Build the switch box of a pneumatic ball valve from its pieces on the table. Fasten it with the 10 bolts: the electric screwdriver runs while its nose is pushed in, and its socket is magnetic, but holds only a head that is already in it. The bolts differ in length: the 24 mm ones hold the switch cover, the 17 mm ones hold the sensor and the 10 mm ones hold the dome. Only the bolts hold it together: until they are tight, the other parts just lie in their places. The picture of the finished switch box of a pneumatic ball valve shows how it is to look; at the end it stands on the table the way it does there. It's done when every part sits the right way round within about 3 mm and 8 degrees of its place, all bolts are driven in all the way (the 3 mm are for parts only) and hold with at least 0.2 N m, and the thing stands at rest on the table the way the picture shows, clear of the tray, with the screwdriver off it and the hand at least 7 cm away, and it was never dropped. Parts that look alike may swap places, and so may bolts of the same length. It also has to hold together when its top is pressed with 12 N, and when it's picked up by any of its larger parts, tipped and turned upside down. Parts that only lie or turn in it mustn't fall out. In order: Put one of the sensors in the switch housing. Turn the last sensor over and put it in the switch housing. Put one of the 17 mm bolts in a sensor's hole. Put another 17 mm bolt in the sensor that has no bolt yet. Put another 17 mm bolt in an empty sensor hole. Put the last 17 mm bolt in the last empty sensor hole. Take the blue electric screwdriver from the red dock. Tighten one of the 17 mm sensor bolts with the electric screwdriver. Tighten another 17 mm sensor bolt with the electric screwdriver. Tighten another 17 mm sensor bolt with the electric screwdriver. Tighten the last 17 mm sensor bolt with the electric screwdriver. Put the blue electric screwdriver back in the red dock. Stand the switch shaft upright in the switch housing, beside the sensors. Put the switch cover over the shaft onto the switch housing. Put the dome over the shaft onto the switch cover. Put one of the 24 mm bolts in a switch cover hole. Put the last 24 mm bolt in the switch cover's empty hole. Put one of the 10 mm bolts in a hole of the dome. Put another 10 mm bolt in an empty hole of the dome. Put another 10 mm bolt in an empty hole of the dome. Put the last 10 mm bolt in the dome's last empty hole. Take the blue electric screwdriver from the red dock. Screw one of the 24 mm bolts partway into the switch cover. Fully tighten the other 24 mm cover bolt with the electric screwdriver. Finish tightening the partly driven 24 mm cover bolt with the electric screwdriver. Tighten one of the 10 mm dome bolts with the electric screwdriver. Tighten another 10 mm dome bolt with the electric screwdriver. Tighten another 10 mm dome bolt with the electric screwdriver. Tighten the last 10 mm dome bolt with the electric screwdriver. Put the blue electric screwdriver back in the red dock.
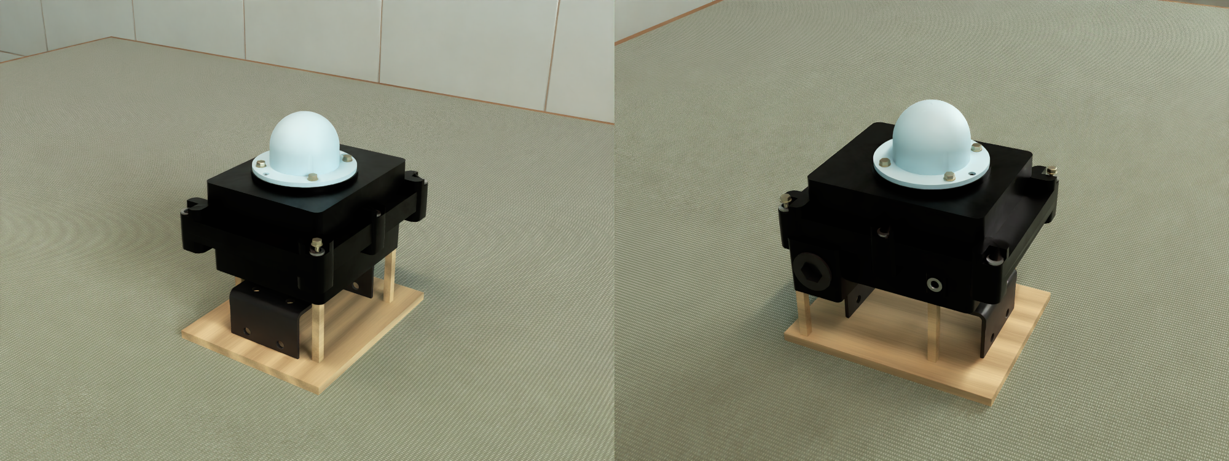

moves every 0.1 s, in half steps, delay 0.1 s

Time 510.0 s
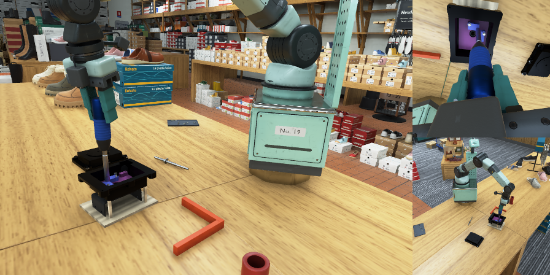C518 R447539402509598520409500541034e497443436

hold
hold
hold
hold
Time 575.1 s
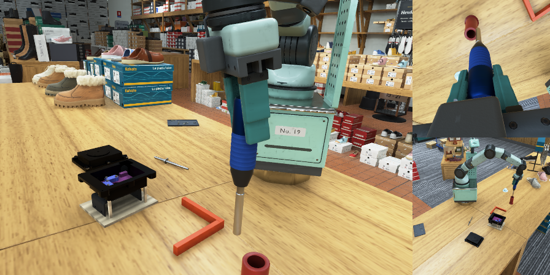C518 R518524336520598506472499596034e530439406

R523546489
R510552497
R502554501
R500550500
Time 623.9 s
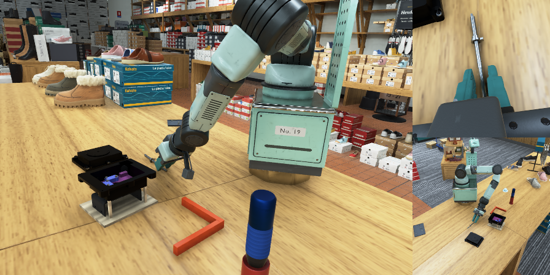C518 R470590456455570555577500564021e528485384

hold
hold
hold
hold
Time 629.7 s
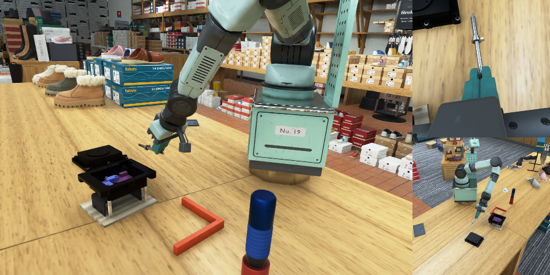C518 R467574451466580550569486571005e528466389

R487460474496482470500
R487462474495480469500
R487464474496480470500
R487466474496478470500e483460537
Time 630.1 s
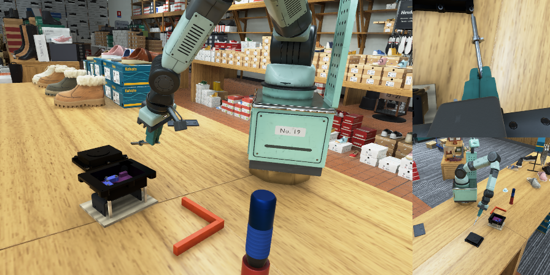C518 R464565445478588543554474580005e526454396

R490470473498476472500
R490470473497476473500
R490472473497476473500
R489472475499474474500
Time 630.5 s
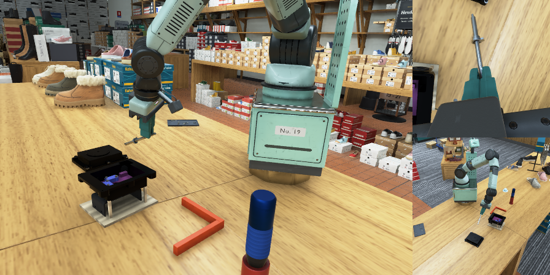C518 R462559440490592539533466588005e523446403

R490474473500474476500
R490474473500472476500
R490476476500472476500
R492480477500472476500
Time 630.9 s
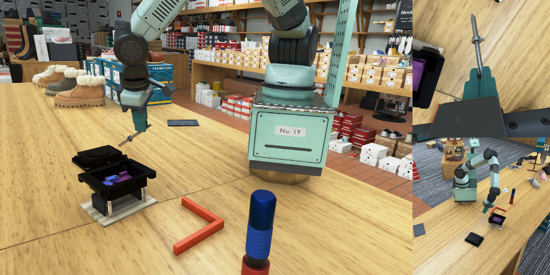C518 R460553434500593538508462592005e520443408

R492480477500472476500
R492480477502474477500
R492482477502472480500
R493482475503470478500
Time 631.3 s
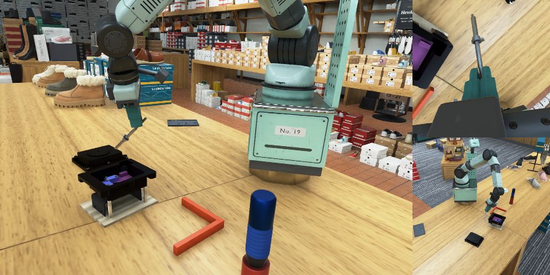C518 R458549430507592539486462592005e517443410

R493482475503470478500
R493484475503472478500
R492486477504472481500
R492486477505470479500
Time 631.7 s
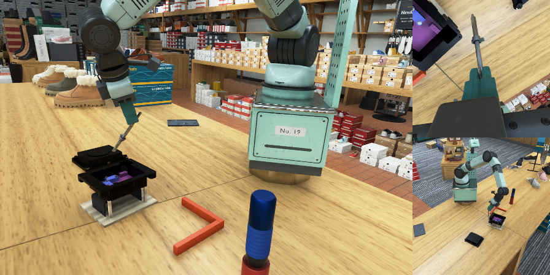C518 R457545425513589543461464585005e514445411

R493486475505472479500
R493488475505472479500
R491488474505470479500
R491490474505470479500
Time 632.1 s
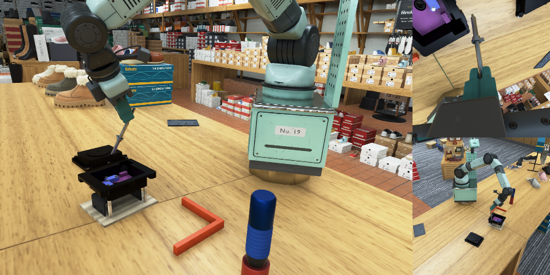C518 R455542419517585551436470571005e512449410

R491492474508470479500
R492492473508472479500
R494492471508472479500
R494494471508472479500
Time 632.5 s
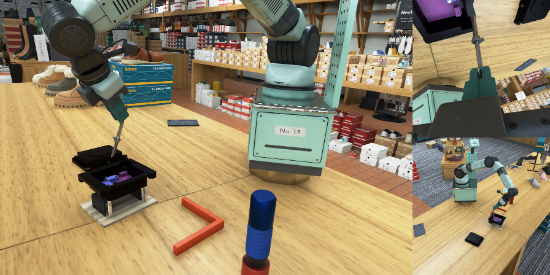C518 R453540413518579559418479554005e509454408

R493496468508472479500
R494498467508470479500
R493502468509472480500
R493508468508476481500
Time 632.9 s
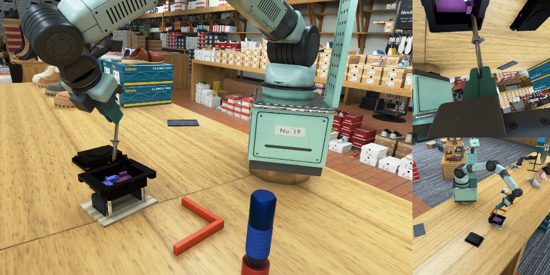C518 R452539407517573566408489537005e507462405

R494516474507480483500
R497522480505486489500
R498526486505492493500
R499526492502496497500
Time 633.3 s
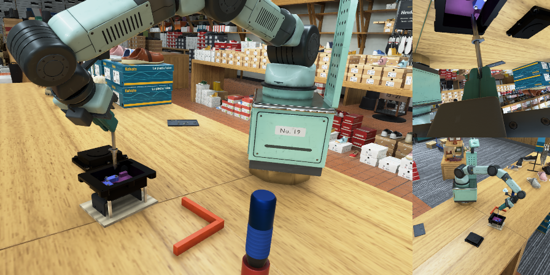C518 R451542401515567572402498522005e505472402

R501524498
R500518500
R500512500
hold
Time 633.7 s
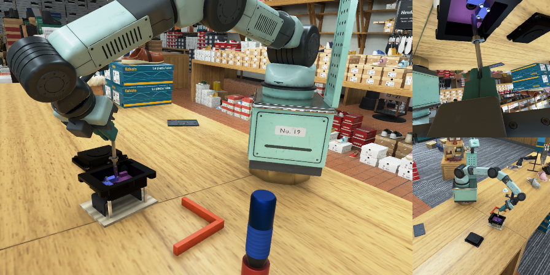C518 R451547400515566573402500520005e504477401

hold
R500500500
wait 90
R500502500
R500504500
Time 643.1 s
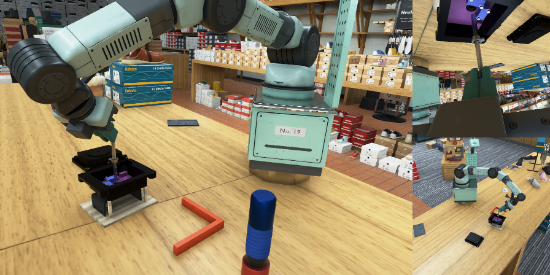C518 R451548400515567573402500520005e504477401

R500506500
R500506500
R502508501
R502508501
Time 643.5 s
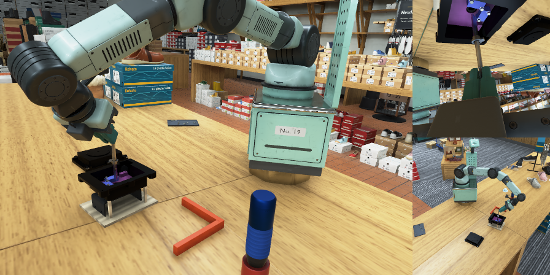C518 R451549400515567573402500520005e504478401

R501508498
R501508498
R500506500
R500506500
